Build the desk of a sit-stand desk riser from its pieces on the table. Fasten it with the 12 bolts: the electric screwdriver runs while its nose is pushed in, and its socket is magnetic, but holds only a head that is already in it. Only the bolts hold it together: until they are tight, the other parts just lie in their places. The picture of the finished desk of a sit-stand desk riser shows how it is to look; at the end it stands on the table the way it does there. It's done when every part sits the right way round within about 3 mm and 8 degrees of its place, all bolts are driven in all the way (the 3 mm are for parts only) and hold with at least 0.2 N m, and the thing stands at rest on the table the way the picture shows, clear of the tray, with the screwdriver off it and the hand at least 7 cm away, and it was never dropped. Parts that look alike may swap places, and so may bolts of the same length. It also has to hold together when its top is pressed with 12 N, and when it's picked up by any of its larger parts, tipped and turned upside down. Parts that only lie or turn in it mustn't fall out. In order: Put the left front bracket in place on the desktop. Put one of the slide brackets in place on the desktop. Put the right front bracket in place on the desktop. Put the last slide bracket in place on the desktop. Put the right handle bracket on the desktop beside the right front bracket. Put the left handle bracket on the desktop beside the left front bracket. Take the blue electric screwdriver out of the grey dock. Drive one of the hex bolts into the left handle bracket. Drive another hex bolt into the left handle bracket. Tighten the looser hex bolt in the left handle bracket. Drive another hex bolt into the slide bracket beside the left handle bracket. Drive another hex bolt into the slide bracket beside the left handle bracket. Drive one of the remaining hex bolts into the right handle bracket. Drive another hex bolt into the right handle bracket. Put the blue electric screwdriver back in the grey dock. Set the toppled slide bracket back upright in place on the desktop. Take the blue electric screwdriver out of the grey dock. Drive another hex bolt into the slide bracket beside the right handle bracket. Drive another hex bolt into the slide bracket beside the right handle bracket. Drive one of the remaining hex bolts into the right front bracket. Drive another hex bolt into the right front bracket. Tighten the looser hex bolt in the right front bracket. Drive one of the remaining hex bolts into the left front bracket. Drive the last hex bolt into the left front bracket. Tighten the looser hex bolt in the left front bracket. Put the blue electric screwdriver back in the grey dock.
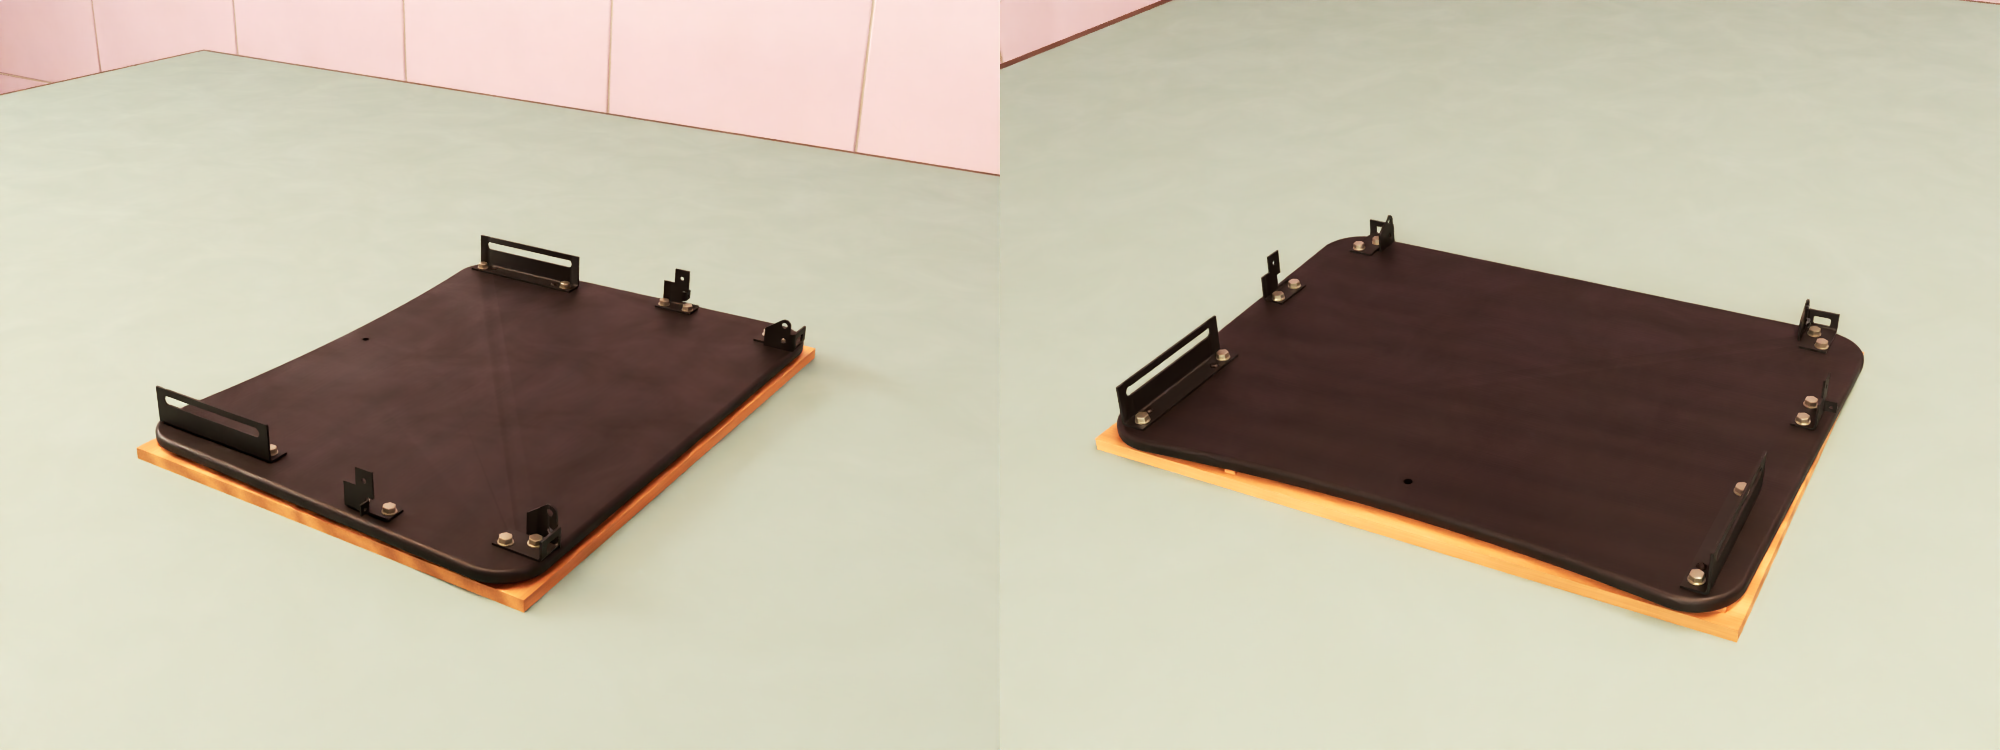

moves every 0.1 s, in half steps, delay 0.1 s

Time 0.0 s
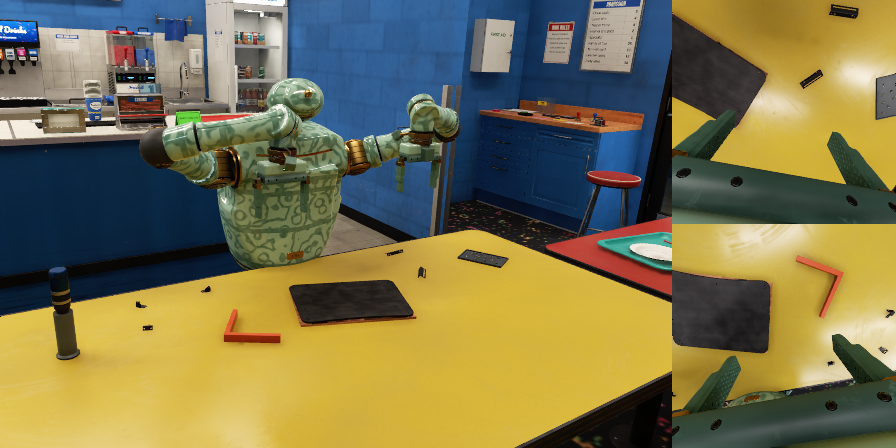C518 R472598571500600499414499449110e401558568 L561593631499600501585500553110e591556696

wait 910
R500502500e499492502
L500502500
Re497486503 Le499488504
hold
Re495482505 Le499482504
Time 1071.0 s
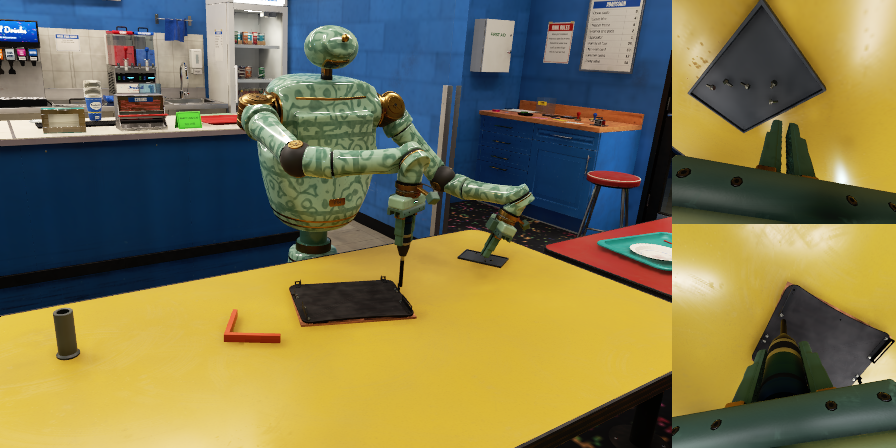C518 R551619588498600501436500423036e479568601 L629657677462593503506505400007e598605724

L516506527495526497500
L507502511498512499500
hold
hold
hold
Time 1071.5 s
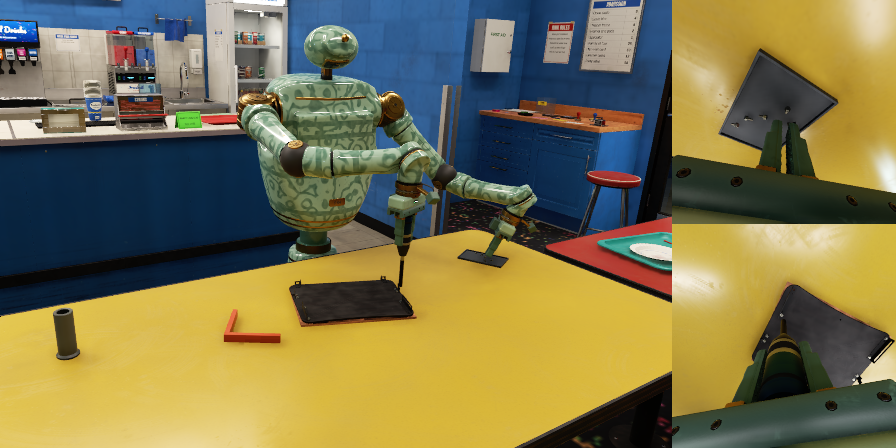C518 R551619588498600501436500423036e479568601 L634659683464593507483500402007e599604726

hold
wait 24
L501504502
L502516501498502499500
L502520501
L501516502
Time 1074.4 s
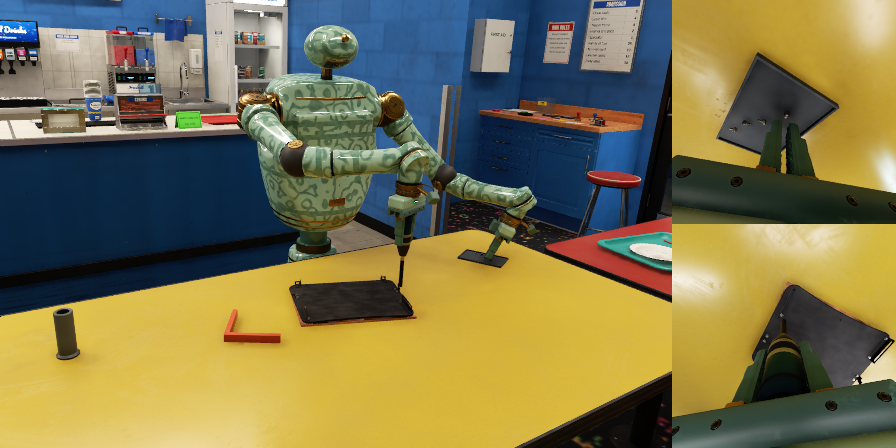C518 R551619588498600501436500423036e479568601 L634662683464593506482500402007e599604725

L501508502
L501502502
hold
hold
hold
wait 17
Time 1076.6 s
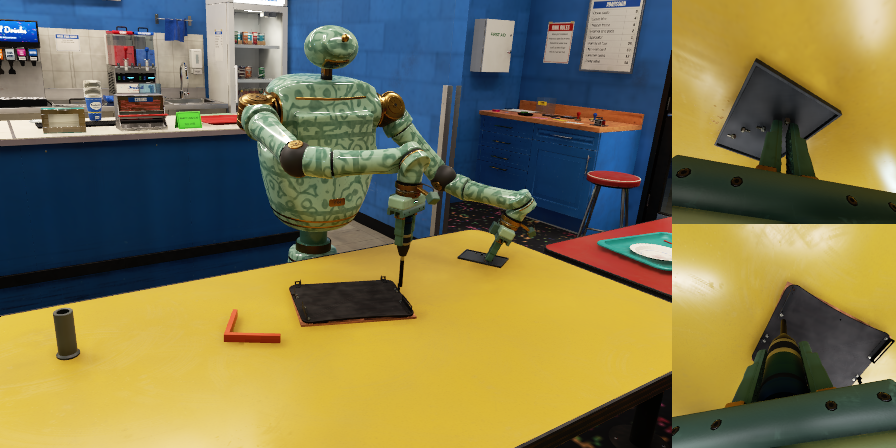C518 R551619588498600501436500423036e479568601 L634663683465593506482500402007e599605725

hold
hold
hold
L500500500500500500493
hold
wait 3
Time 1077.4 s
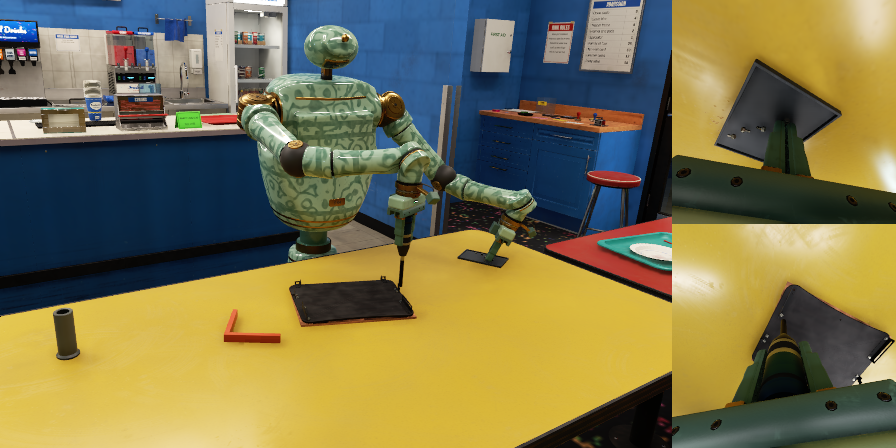C518 R551619588498600501436500423036e479568601 L634663683465593506482500402001e599604725

hold
hold
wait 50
L498498501
L499492502
L498480501
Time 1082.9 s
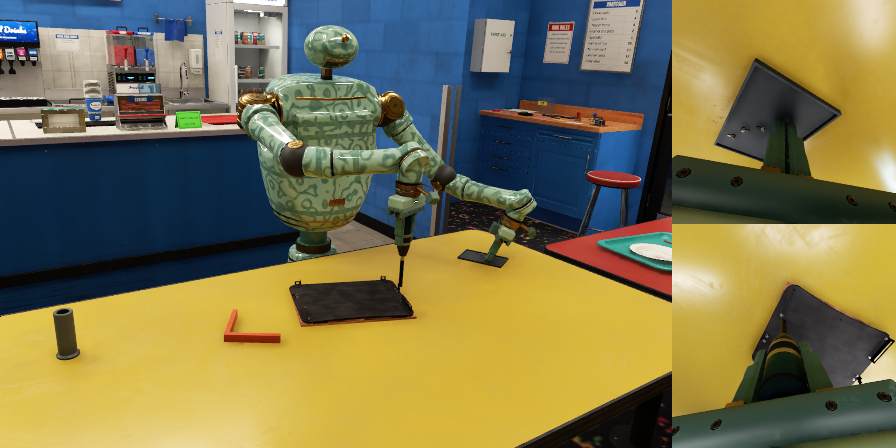C518 R551619588498600502436500423036e479568601 L634663683465593506482500402001e599605725

L495464495498502501500
L482456486496508499500e512490522
L461462469489518499500
L440472454482526501500
L422482442477534500500
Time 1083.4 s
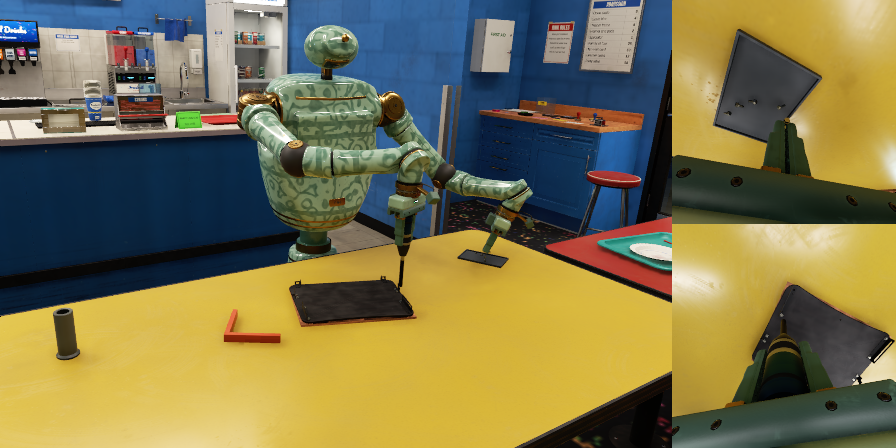C518 R551619588498600501436500423036e479568601 L629654678467594504473494404001e600604729

R498496501500496500500 L416490434475538499500
R493494498503488497500 L417492429474538497500
R486492495507474494500 L417494431476538496500e457532472
R478488489511456493500 L416496434476538494500
R473486484512442491500 L418496435475538492500
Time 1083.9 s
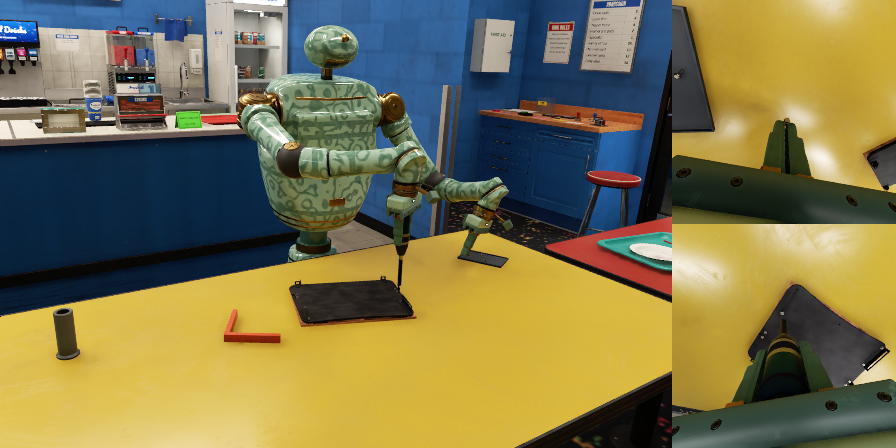C518 R549619588501600505449505414036e477569600 L607652660469595494441476423001e591611726

R469484484513434486500 L420496434477538492500e449526464
R469484485514432482500 L422496434477538492500
R467484484511432480500 L420496433478538489500e446520461
R467486486511432478500 L420496433478538487500
R469488485510432477500 L417496431478538487500
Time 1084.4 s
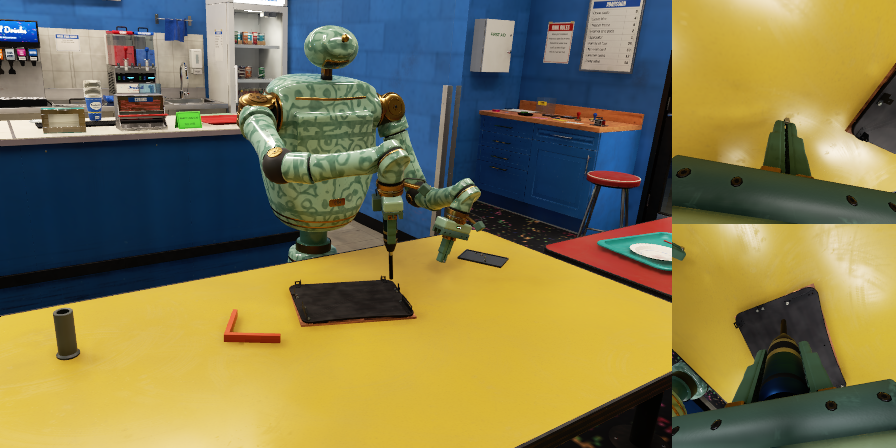C518 R541615584509598520511519402036e468572597 L585651641474595484415470456001e577618716

R471488485508434475500 L418496433478538487500e453506463
R471490485507434473500 L418496435478538487500
R469490485507434471500 L418494435480538487500
R469490485504436470500 L418490435479538485500e469496461
R471490485503438466500 L418488435479536485500
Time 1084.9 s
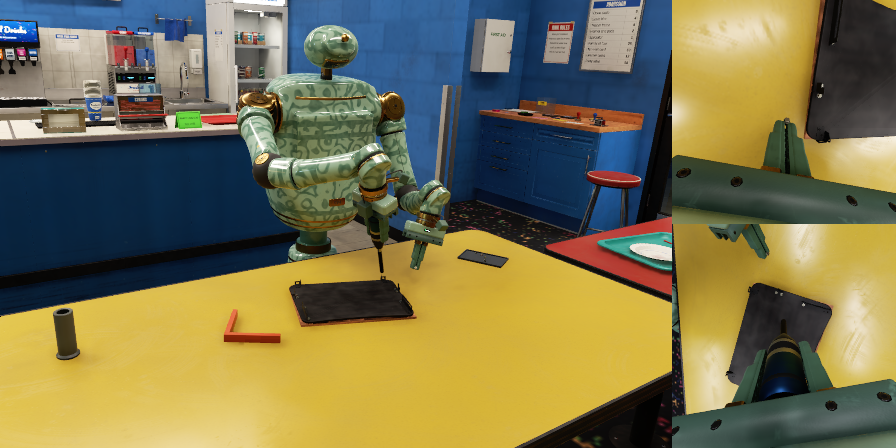C518 R532612581516592535571514431036e462575596 L563650622479594474403477496001e566619705

R472494489503438464500 L416488435481536484500
R477496492503442466500 L419490437483536482500
R484502496503454472500e502516508 L424490442483536482500e476484457
R490504501501470479500 L435490449484530486500
R495506505499484490500 L455494462489520490500
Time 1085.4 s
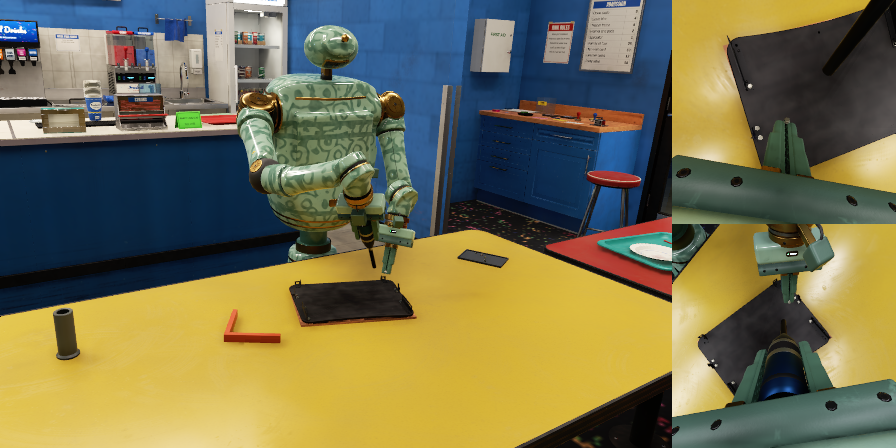C518 R526611578522585548596489475036e460579597 L541647604483592465406495533001e559615693

R500504506 L473496476494512493500
hold
L498500501
hold
hold
hold
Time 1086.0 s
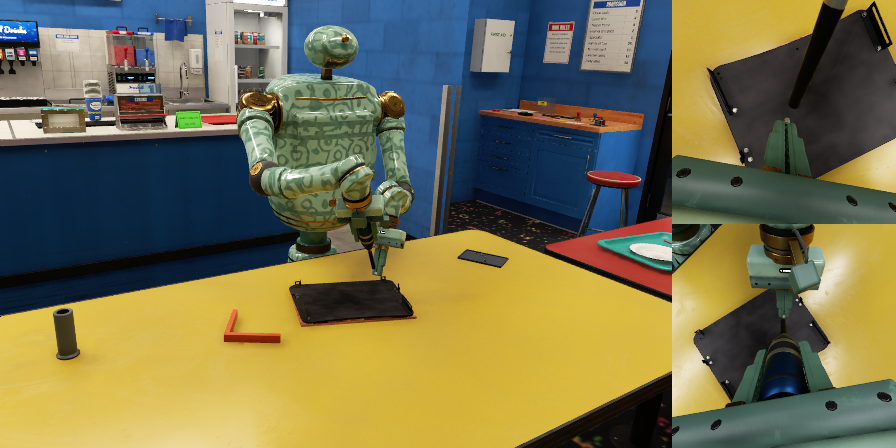C518 R525612579522585548597487479036e459581598 L536646599485592463408501540001e557613688

hold
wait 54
R499504504502502499500
R500512508504504499500
R501518512506506498500
R503518512506508498500
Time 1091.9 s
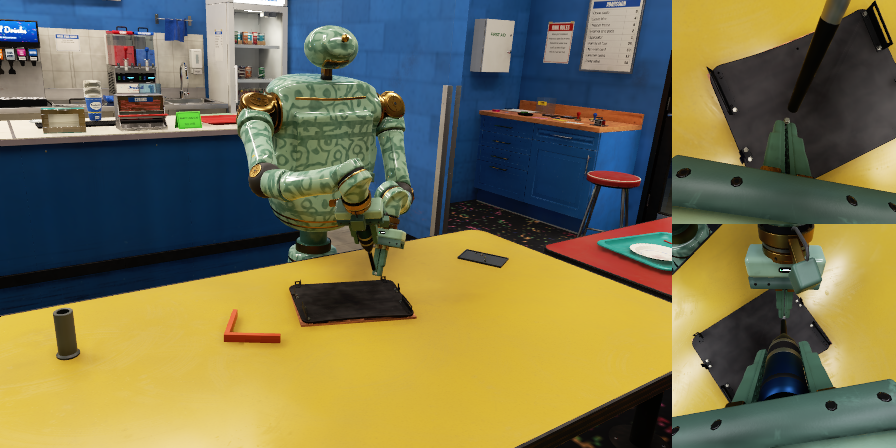C518 R525615580523584549596487477036e459582598 L536646599485592463408500540001e557613688

R502512508
L498496501
hold
L501498502
L501500502
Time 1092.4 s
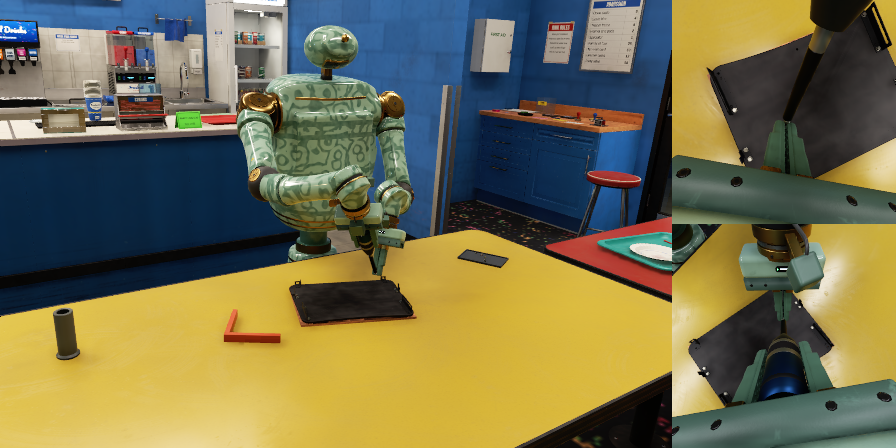C518 R526617581525583550596487474036e458585600 L536646599485592463408500539001e557613688

hold
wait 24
R501500502
hold
R501502504
R502504506501502502500
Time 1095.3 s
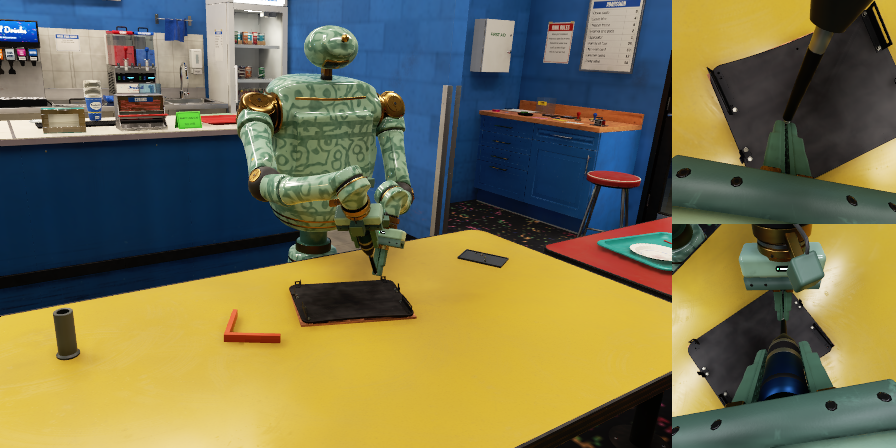C518 R526617582525583550596487474036e459585600 L536646599485592463408500540001e557613688

R502504506503506503500
R501504504503508505500
R501502504501504502500
R501500504497496497500
R501498502496488493500
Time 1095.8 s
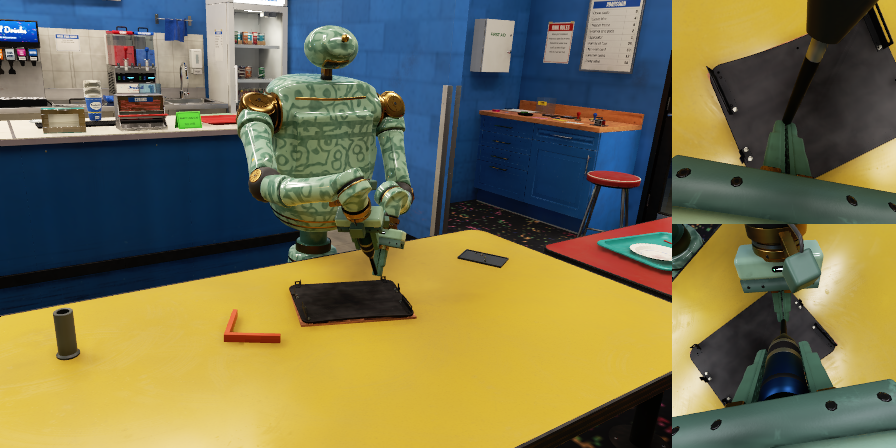C518 R527619582525583551595490470036e459585600 L536647599485592463408501539001e557613688

R501500502498490492500 L498496501498502501500
R501500502502506501500
R499500502506522513500
R499498502510534520500
R499498502511538524500
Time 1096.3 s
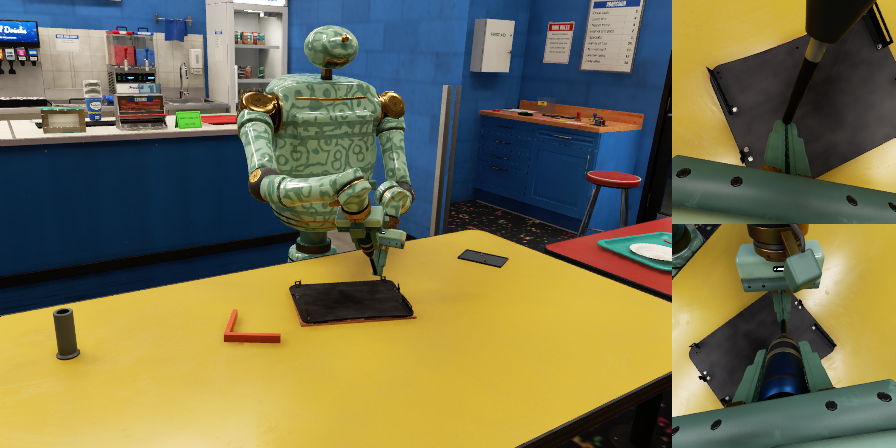C518 R526619582525583551595491468036e458585600 L536647599485592463408501540001e557613688

R501498504510530520500
R503500503505518511500
R501500502502508506500
hold
hold
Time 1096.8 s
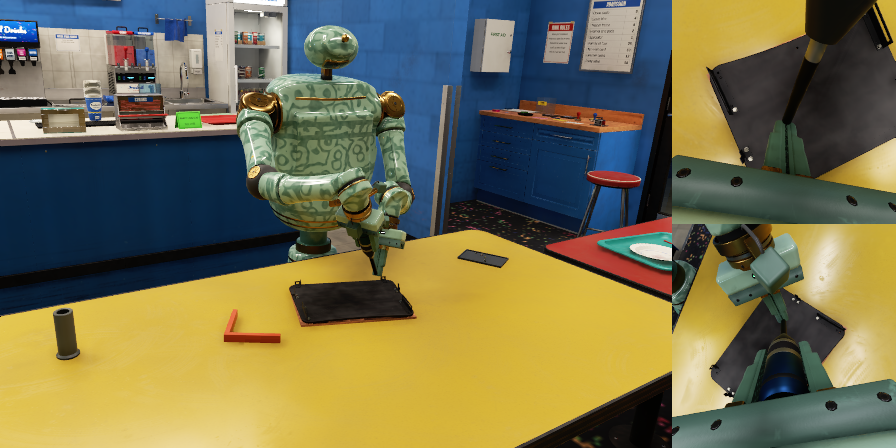C518 R527619582524583551585508448036e457583599 L536646599484592463408501540001e557613688

R501500502499500498500
hold
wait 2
R501498502
hold
hold
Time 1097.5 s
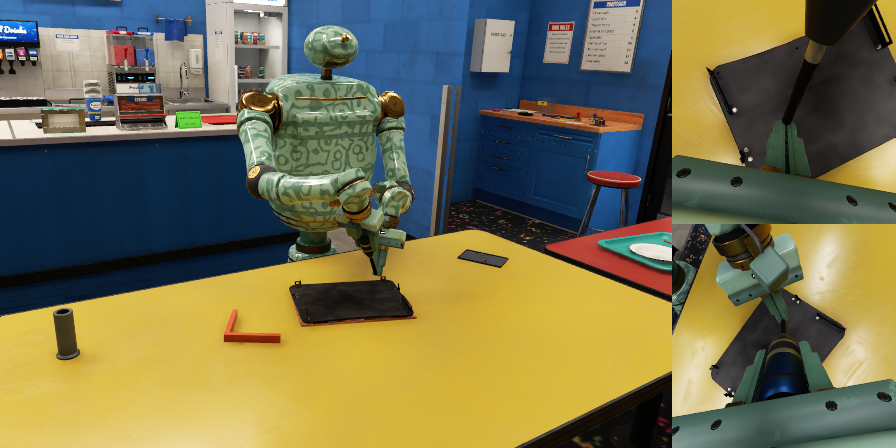C518 R527619582524583551585508448036e457584599 L536646599485592463408501540001e557613688

hold
hold
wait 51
L498498501500500500514
L498498501500500500510
R500496500
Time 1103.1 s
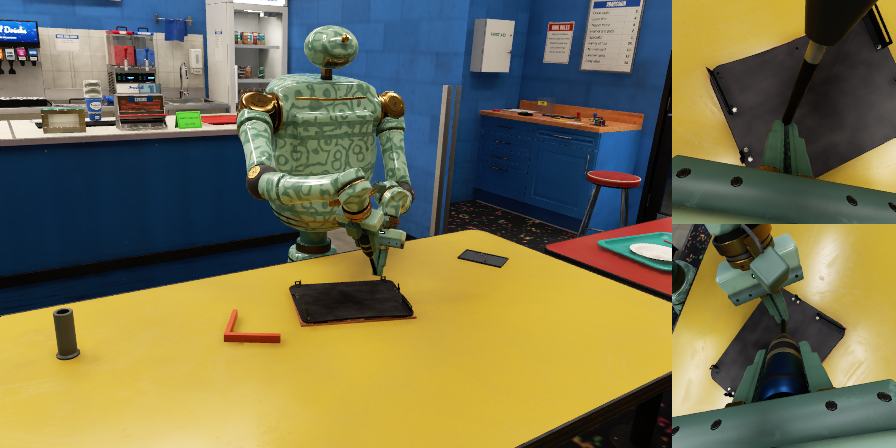C518 R527619582524583551585507448036e457584599 L535646599484592463408501540014e557613688

hold
R498494499
R497492497
R496486493
R499478488496496499500
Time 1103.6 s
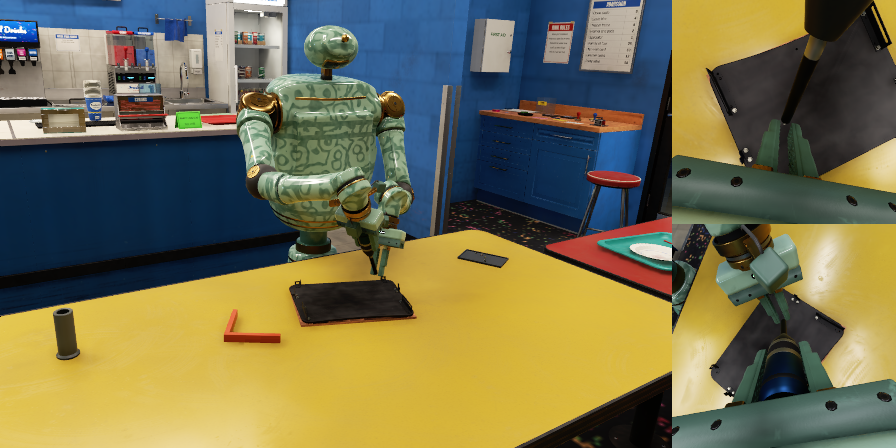C518 R527618582524583551585507448036e457583599 L536646599484592463408501540011e557613688

R504476484491488496500 L501498502
R517480487481476493500 L503494503
R532490489471466491500 L504494507498498501500
R544498494464456491500 L506504515499494502500
R551504497464452491500e560502523 L510524520499490502500
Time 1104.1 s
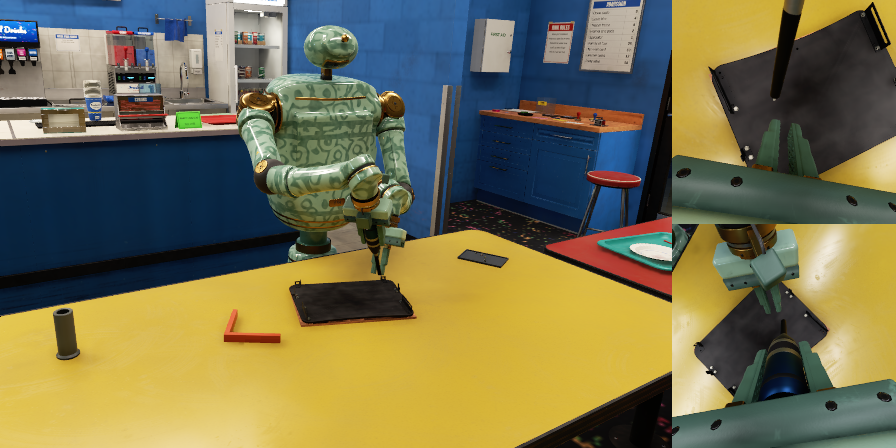C518 R531615578519590540594495467036e463579598 L536646600484591462408501539011e557613689

R553506498465450493500 L510548520497486503500
R554510500464448497500 L507564517494486502500e498520538
R551512499465446499500 L505556511496492501500
R551514499467446501500 L502536506
R548516500470448504500 L499520504
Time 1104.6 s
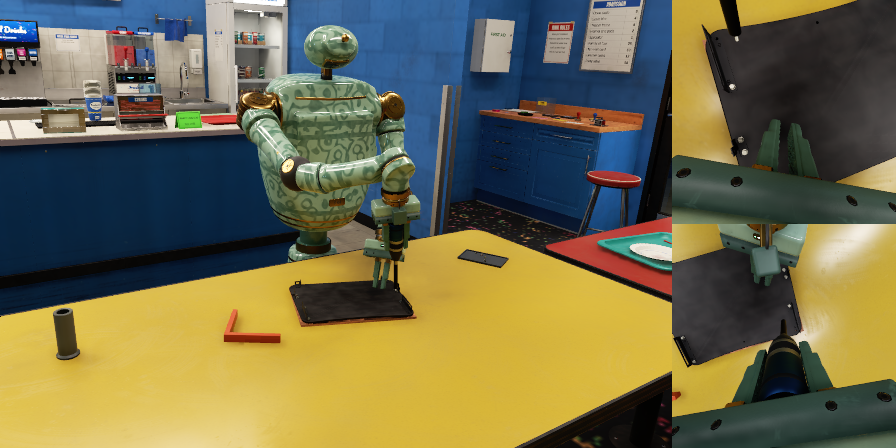C518 R544618577508598516598489519036e479578605 L538659604486590459405499530011e558617697

R544514503472454505500 L499508502
R532508502480466503500
R519504501488480503500
R508502500494490502500
hold
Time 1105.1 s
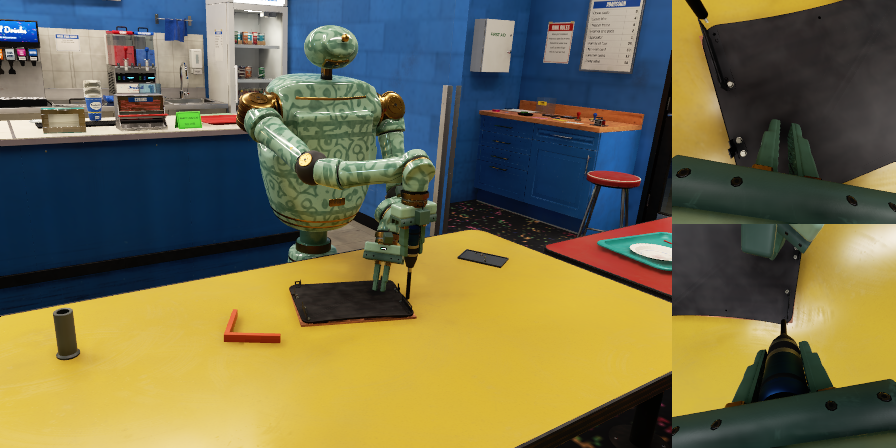C518 R553622577501600499587499550036e489575610 L538660604487590458405500530011e558617698

hold
hold
hold
hold
hold
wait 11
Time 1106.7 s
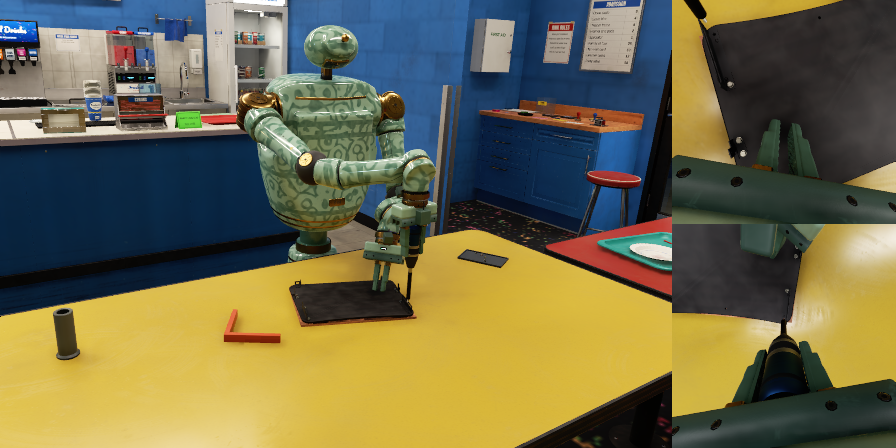C518 R553622577502600499586499551036e489575610 L538660604487590458405500530011e558617698

hold
hold
hold
hold
hold
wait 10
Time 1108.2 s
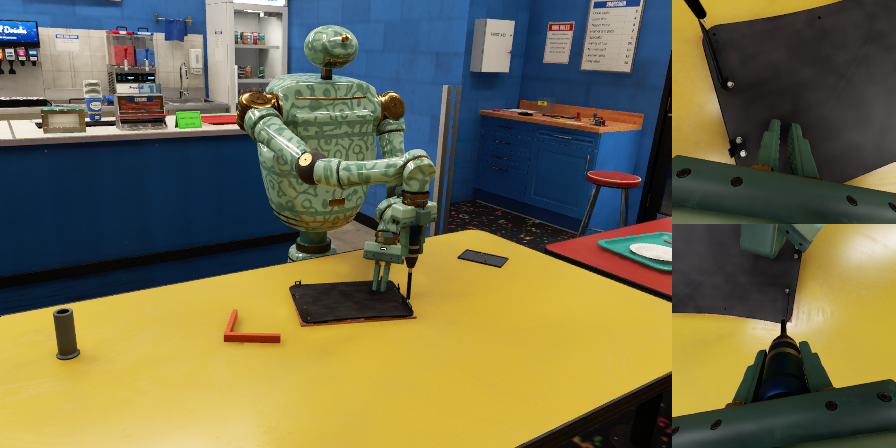C518 R553622577502600499586499551036e489575610 L538660604487590458405500530011e558617698

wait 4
R500498500
R499502498
R499504498
R499506496
R499508496
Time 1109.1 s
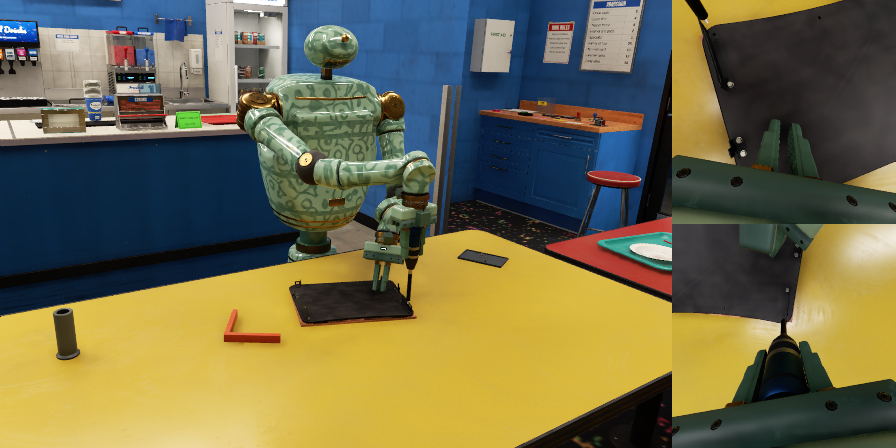C518 R553623577502600499586499551036e489575610 L538660604487590458405500530011e558617698

R499508496
R499506498
R499508498
R502508499
R502506501
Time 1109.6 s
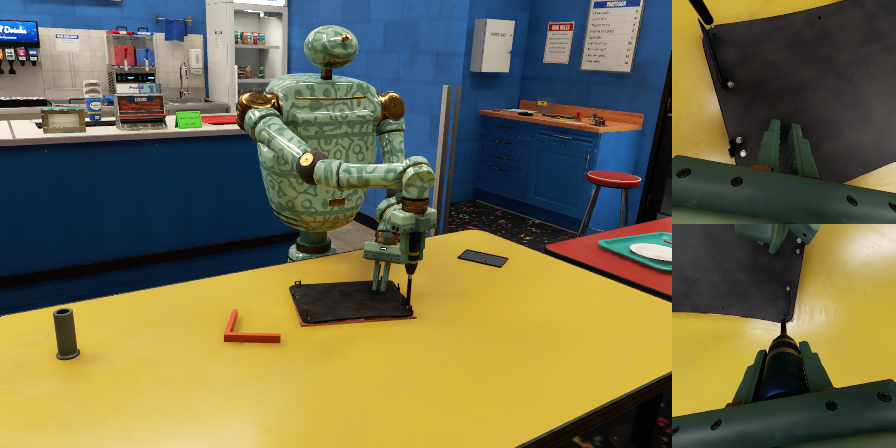C518 R553626576502600499586499551036e489575611 L538660604487590458405500530011e558617698

R502504501
R500504500
R498502501
R498502501
R500502500
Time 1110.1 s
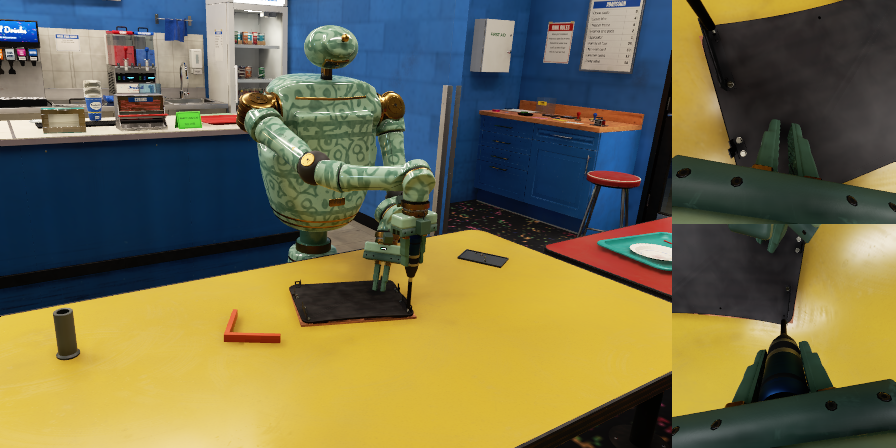C518 R553628576502600499586499551036e490576611 L538660604487590458405500530011e558617698

R500502500
R501500502
R500502500
R500504500
R500498500 L500500500500500500500
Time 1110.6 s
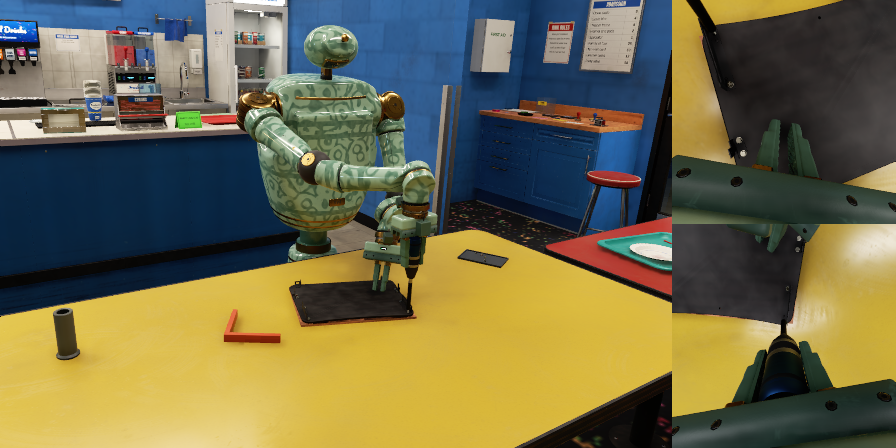C518 R553629576502600499586499551036e490575611 L538660604487590458405500530011e558617698

hold
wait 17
R500496500
hold
R501494502
hold
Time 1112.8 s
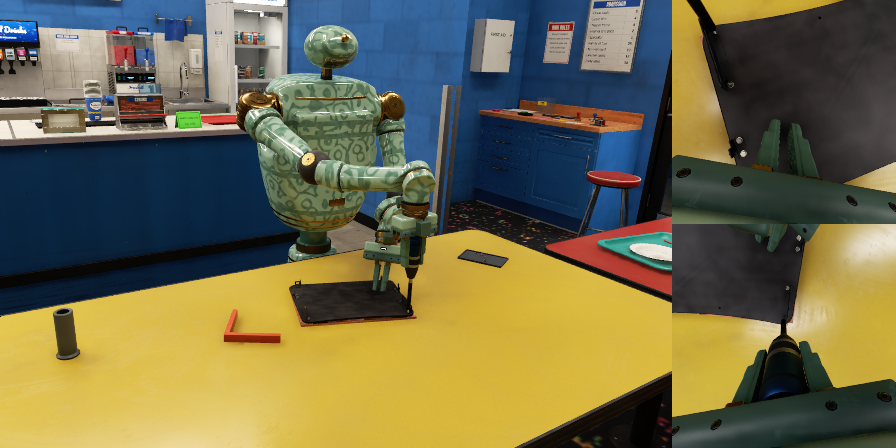C518 R553629576502600499586499550036e490575611 L538660604487590458405500530011e558617698

R499498502
R498502501
R500502500
R500496500
hold
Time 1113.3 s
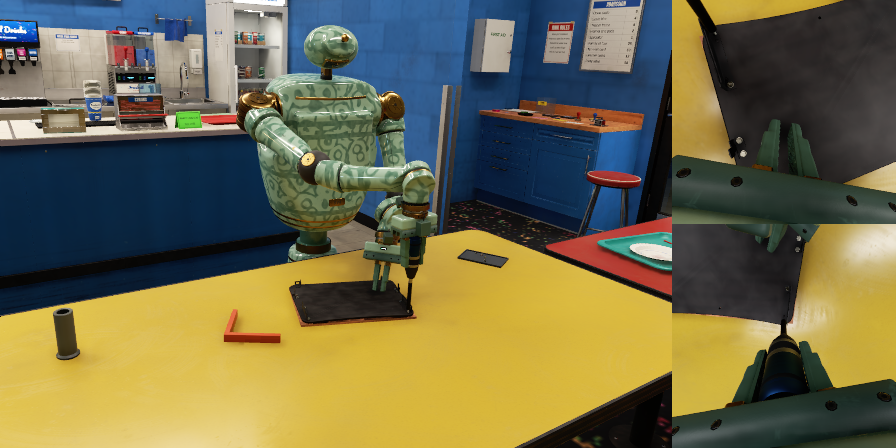C518 R553629576502600499586499551036e490576612 L538660604487590458405500530011e558617698

hold
R499498502
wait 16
R501496502
hold
R500494500
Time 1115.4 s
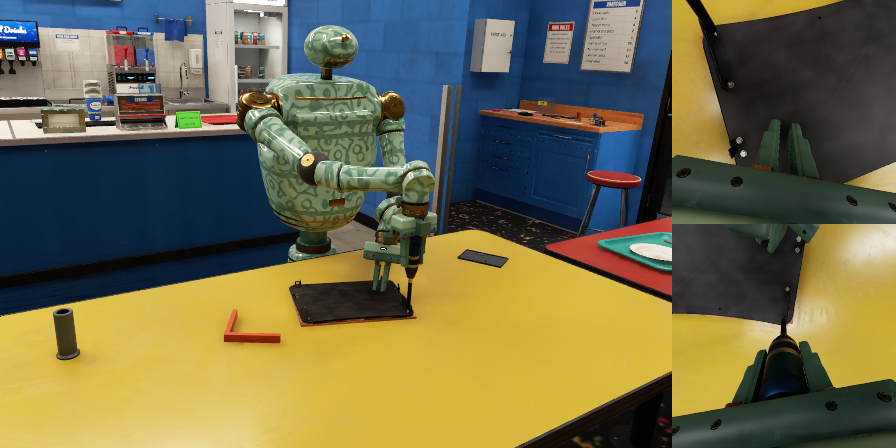C518 R553629576502600499586499550036e490576611 L538660604487590458405500530011e558617698

hold
hold
R501500502
R501502502
R500502500
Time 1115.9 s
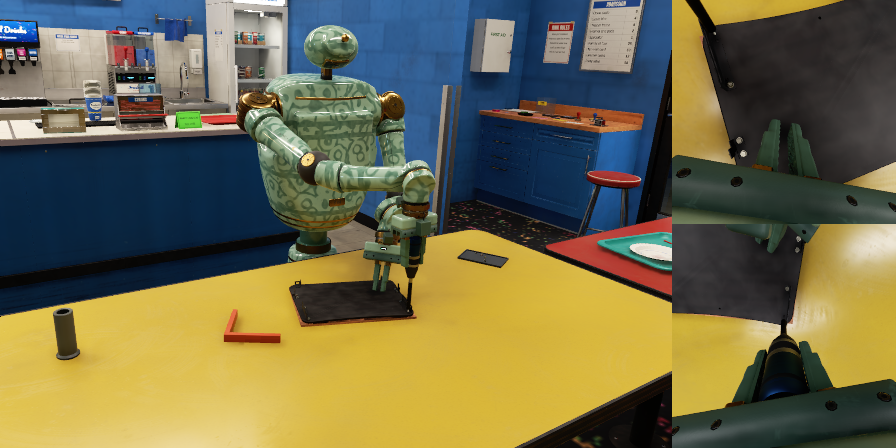C518 R553629576502600499586499551036e490576611 L538660604487590458405500530011e558617698

R500502500
R498502501
R498502501
hold
R498500501
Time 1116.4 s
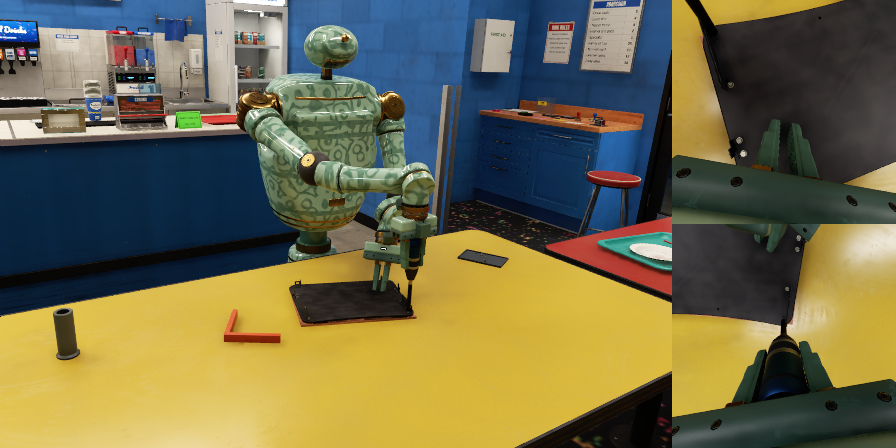C518 R553630576502600499586499551036e490576612 L538660604487590458405500530011e558617698

R498502501
hold
R500498500
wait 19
R498500501
R498504501 L500502500
R498506501
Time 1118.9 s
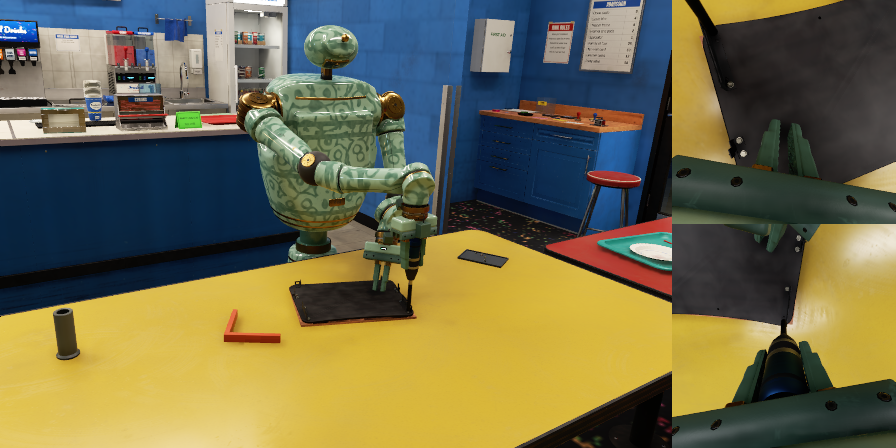C518 R553630576502600499586499551036e490576612 L538660604487590458405500530011e558617698

R498508501
R498510501
hold
R500508500
hold
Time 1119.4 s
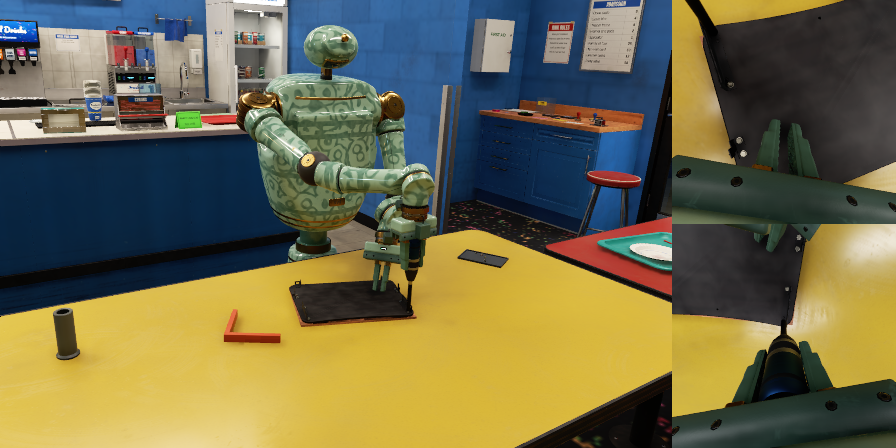C518 R553631576502600499586499551036e490576612 L538660604487590458405500530011e558617698

hold
R498508501
hold
hold
R498508499
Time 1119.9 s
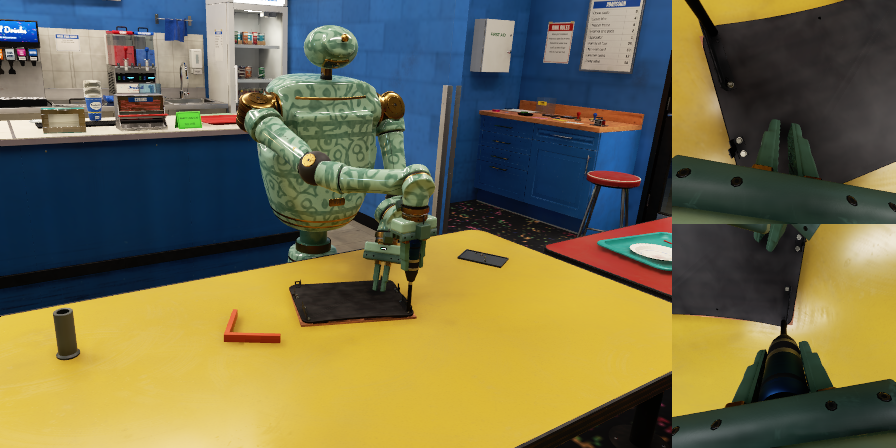C518 R553631576502600499586499551036e490576612 L538660604487590458405500530011e558617698

hold
R498508501
hold
hold
hold
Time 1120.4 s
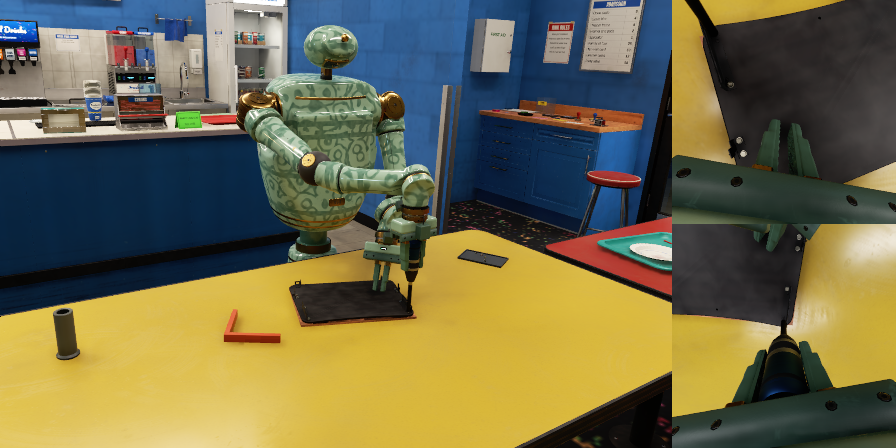C518 R553631576502600499586499551036e490576612 L538660604487590458405500530011e558617698

hold
hold
hold
hold
hold
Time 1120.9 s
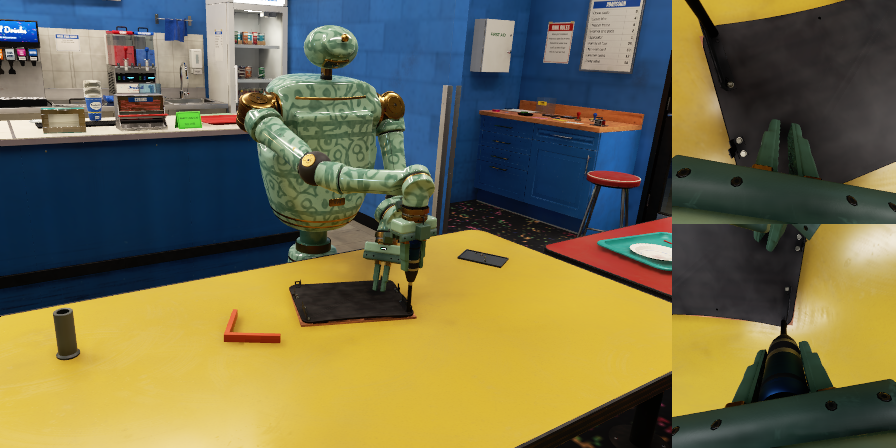C518 R553631576502600499586499551036e490576612 L538660604487590458405500530011e558617698

hold
hold
hold
hold
hold
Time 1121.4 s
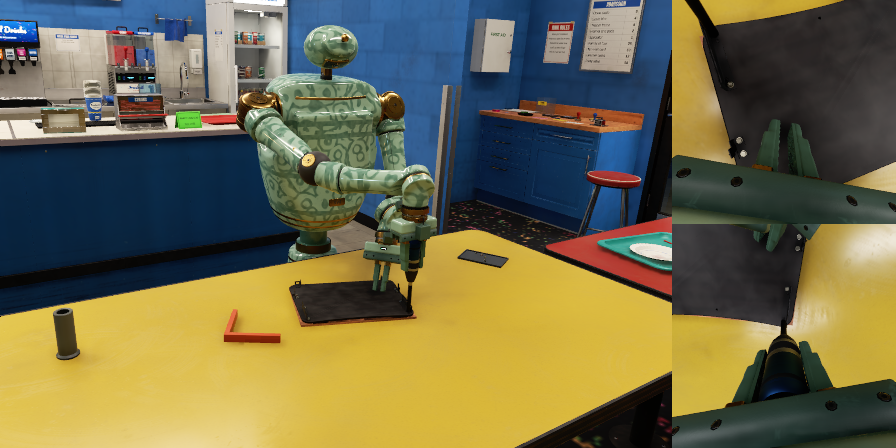C518 R553631576502600499586499551036e490576612 L538660604487590458405500530011e558617698

hold
hold
hold
hold
hold
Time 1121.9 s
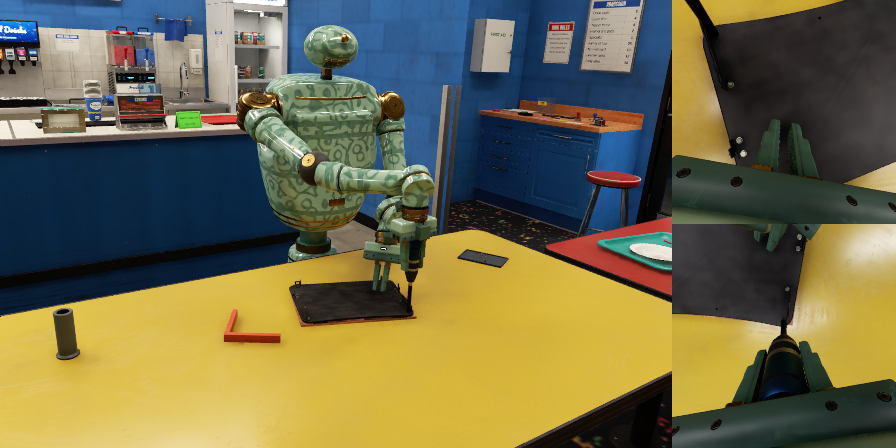C518 R553631576502600499586499551036e490576612 L538660604487590458405500530011e558617698

hold
hold
hold
hold
hold
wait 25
